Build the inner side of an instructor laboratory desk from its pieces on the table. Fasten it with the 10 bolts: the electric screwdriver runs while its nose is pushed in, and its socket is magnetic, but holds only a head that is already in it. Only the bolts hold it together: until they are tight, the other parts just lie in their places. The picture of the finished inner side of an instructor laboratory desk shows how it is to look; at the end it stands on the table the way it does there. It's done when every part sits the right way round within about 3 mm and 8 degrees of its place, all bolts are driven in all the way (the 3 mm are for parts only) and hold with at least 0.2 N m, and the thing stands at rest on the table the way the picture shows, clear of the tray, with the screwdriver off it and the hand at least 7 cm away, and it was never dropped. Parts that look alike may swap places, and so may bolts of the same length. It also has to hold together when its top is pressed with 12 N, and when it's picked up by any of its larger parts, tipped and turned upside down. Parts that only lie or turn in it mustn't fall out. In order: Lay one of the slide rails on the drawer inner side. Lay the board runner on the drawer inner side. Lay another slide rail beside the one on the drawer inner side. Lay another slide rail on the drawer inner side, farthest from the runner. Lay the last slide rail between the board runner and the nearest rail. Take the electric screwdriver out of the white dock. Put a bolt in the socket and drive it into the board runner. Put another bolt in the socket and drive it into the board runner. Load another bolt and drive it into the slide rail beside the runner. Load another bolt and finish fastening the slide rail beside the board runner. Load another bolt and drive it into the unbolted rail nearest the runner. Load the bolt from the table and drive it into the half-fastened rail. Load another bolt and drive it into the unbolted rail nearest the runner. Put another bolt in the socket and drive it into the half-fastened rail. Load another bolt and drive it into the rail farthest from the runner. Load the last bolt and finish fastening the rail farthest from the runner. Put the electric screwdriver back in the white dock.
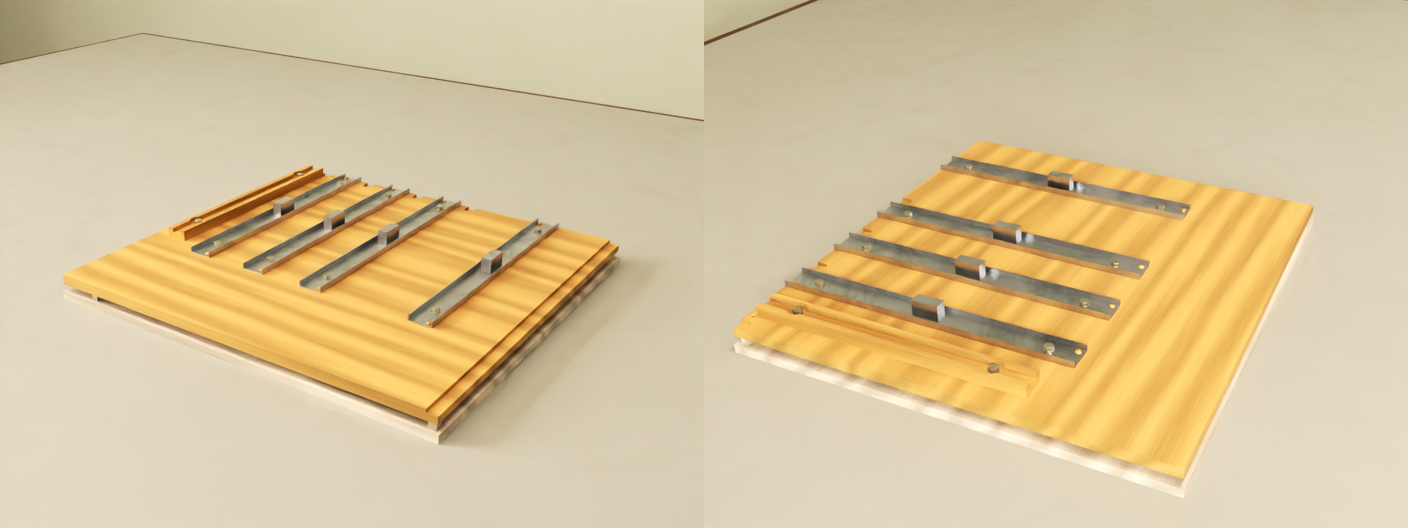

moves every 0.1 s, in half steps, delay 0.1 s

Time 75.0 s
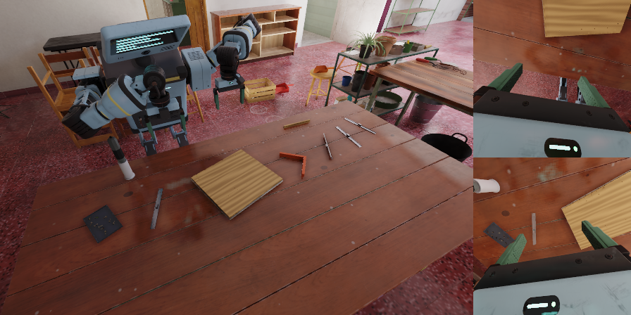C541 R431627431500600500591500541110e362605420 L490627485500600500409500459110e514563557

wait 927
R500494500 L500494500
R500480500e499480502 L500480500e492474504
R499460502498500499500e498460506 L499462502498500499500e487448505
R499448502e497448508 L499450502e487436505
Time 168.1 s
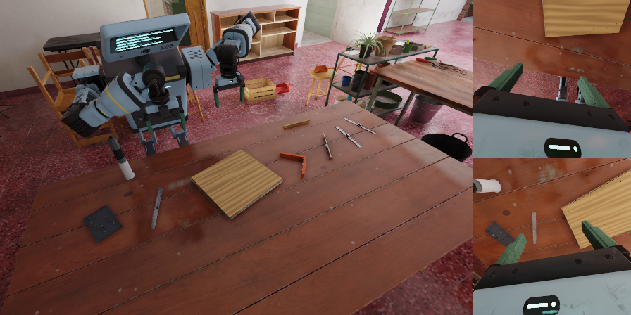C541 R431624431500600500591500541110e362603421 L490624485500600500409500459110e513561558

R500450500e498448510 L500450500e489436502
R501456498e498454510 L501456498e491440499
R501468498 L501466498e494452498
R500488500502500501500 L500486500502500501500
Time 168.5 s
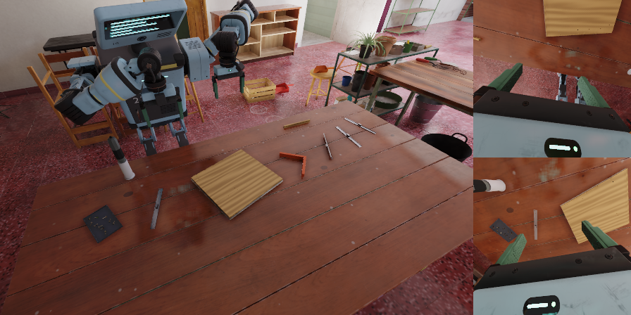C541 R431613431500600499591500541110e362592423 L490613485500600499409500459110e510547558

R500502500 L500500500
hold
hold
hold
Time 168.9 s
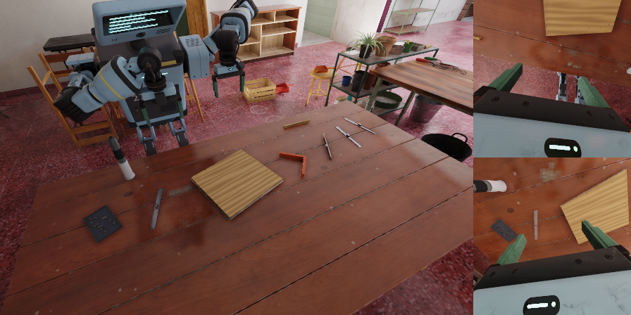C541 R431613431500600500591500541110e362590423 L490613485500600500409500459110e510545558

L500500500
hold
B501502500
B503505500
B506509500
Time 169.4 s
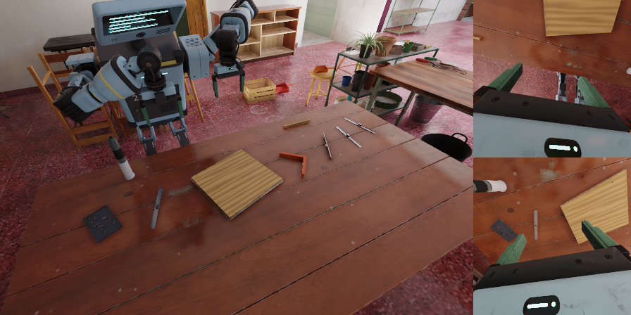C541 R431613431500600500591500541110e362590423 L490613485500600500409500459110e510545558

B509514500
B512518500
B515522500
B517525500
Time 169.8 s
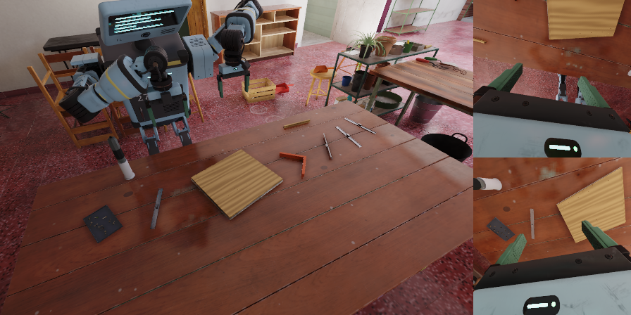C541 R438613430500600500591500541110e369590422 L496613484500600500409500459110e517545557

B518528500
B520531500
B522533500
B523535500
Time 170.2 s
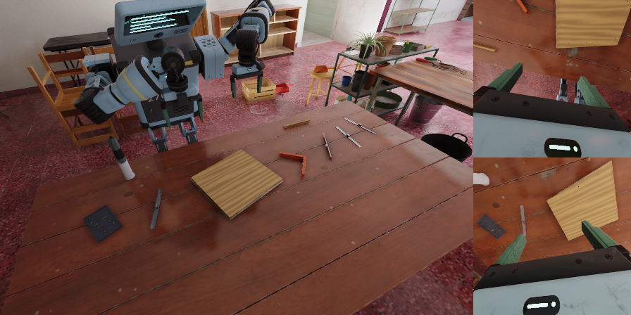C541 R452613428500600500591500541110e383590420 L511613481500600500409500459110e531545554

B523536500
B524537500
B524537501
B524537501
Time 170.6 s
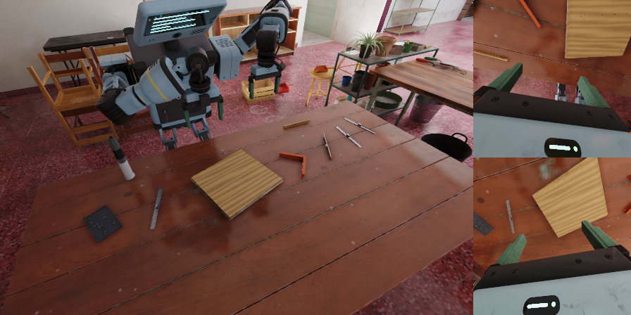C541 R471613425500600500591500541110e402590417 L530613478500600500409500459110e550545551

B524536500
B524535500
R498500499 B522534500
B520532500
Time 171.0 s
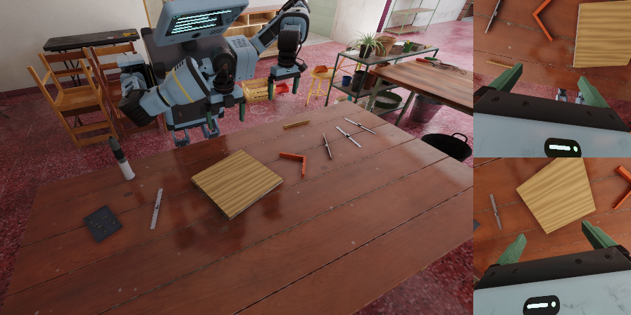C541 R491613422500600500591500541110e421590414 L549613475500600500409500459110e569545549

B519529500
B517526500
B515522500
B513519500
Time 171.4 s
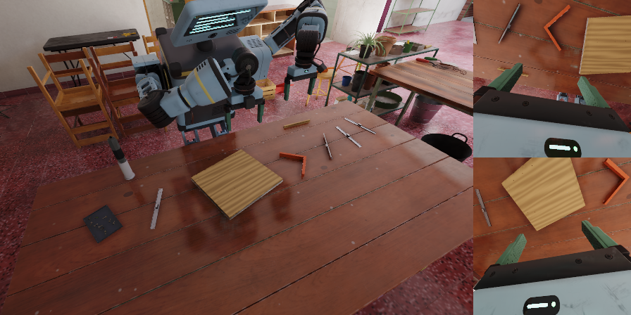C541 R506613420500600500591500541110e437590411 L565613473500600500409500459110e584545546

B510515500
B507511500
B504507500
hold
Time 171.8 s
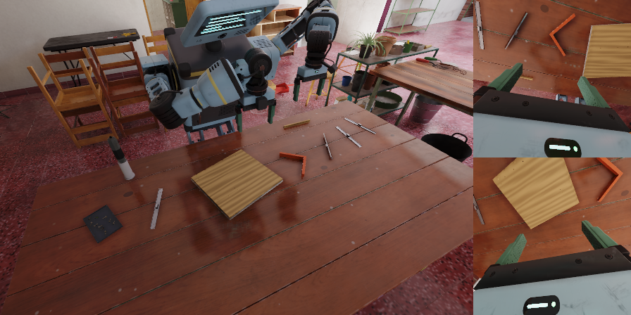C541 R514613418500600500591500541110e445590410 L573613472500600500409500459110e592545545

hold
hold
hold
hold
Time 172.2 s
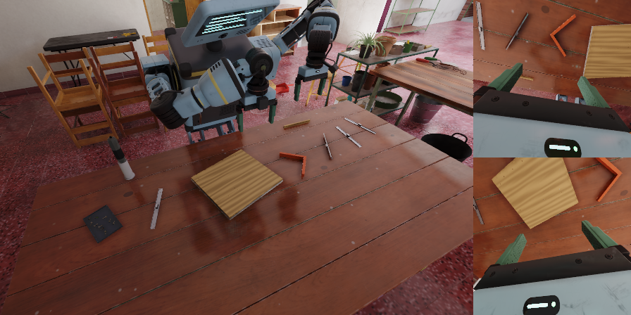C541 R515613418500600500591500541110e445590410 L573613472500600500409500459110e593545545

hold
hold
hold
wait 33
L504500501
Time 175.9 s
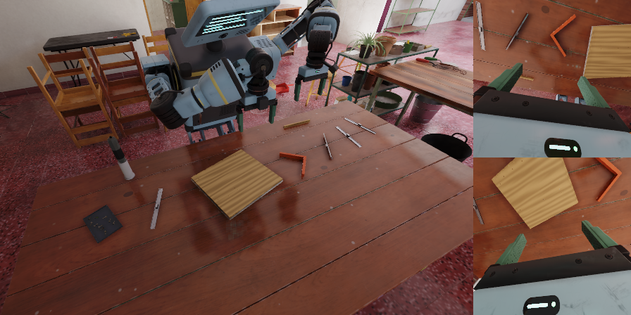C541 R515613418500600500591500541110e445590410 L573613472500600500409500459110e593545545

L514498505498500499500
L529498511497500498500
L545498517497498498500
L560500522495498497500e513528544
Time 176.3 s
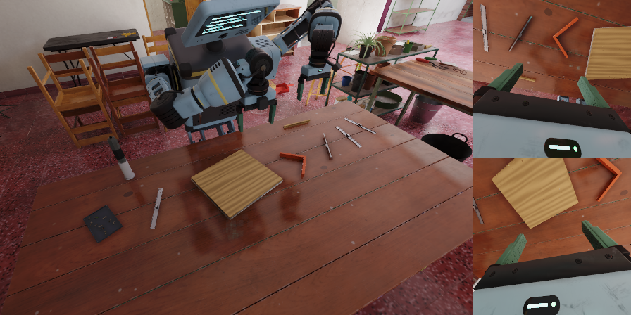C541 R515613418500600500591500541110e445590410 L578612473501600499409500458110e594546547

L570504529494500498500
L575510533494500498500e518550554
L578522538495502497500
L576532541497504498500
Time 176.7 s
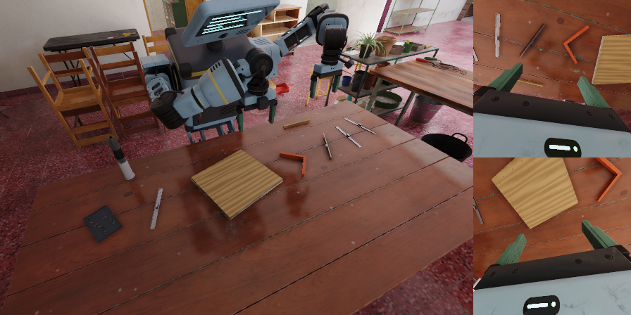C541 R515613418500600500591500541110e445590410 L593614480502600494409499458110e598555558

L568542538498506499500
L559552534500510500500
L550562526502514501500
L538568515502518501500e519594508
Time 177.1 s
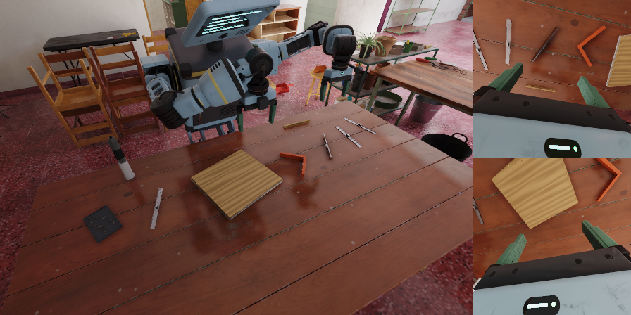C541 R515613418500600500591500541110e445590410 L608624488501600492407498464110e603574568

L525572503503522502500e519600494
L512572489504526501500
L504568481504526501500e513586468
L495558472506526499500e510576461
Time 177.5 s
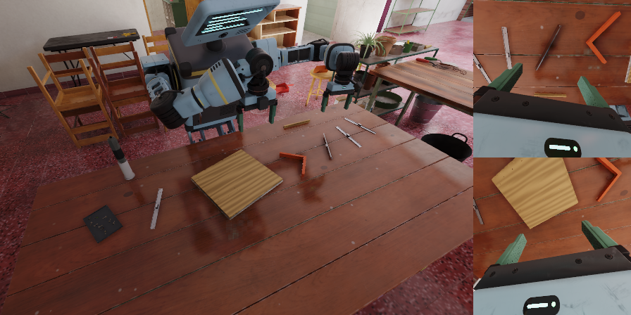C541 R515613418500600500591500541110e445590410 L613640487498600494402497481110e607594567

L490548466506528499500
L487540466504526498500e507552456
L487532469504522498500
L488522472502518497500e502528465
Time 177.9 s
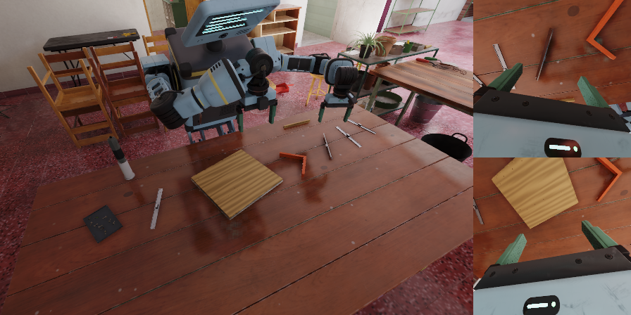C541 R515613418500600500591500541110e445590410 L611650480498600499400498501110e609609557

L489514478502514497500
L493508485501508498500
hold
L500500500
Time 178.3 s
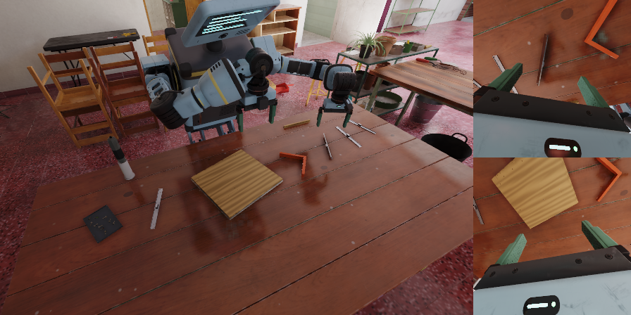C541 R515613418500600500591500541110e445590410 L609653476500600500400500510110e609614551

hold
hold
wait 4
L500504503500502497493
L502510514500502493500
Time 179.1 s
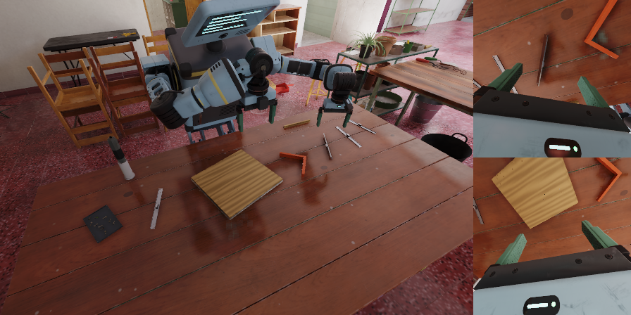C541 R515613418500600500591500541110e445590410 L609653476500600500400500510110e609614551

L504520529499500487479
L507534549498498479500
L507544563496500471474
L504550574497500466500
